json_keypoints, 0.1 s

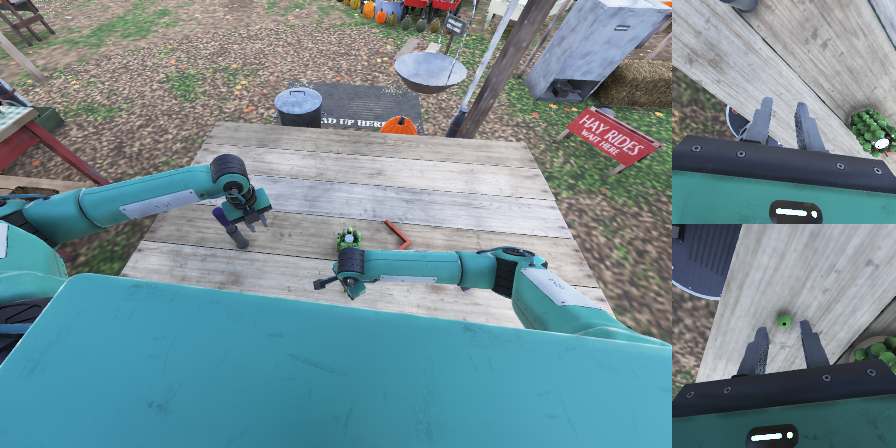R 338 -1 48, 0 1 -100, 78 62 0, 36. L 441 282 221, 0 0 -100, 58 -82 0, 27. Base. Camera 123 10 791, 52 6 -85, 12 -99 0
{"right": {"points": [338.4, -1.8, 167.5, 316.6, -18.3, 47.4, 360.2, 16.5, 47.7]}, "left": {"points": [441.4, 282.0, 341.1, 454.8, 262.7, 221.2, 427.8, 300.8, 221.1]}, "base": [0.0, 0.0, 0.000]}

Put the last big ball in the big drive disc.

{"right": {"points": [339.4, -2.5, 153.0, 317.6, -19.0, 32.9, 361.2, 15.8, 33.1]}, "left": {"points": [441.6, 282.1, 341.0, 454.9, 262.8, 221.1, 427.9, 300.9, 221.0]}}
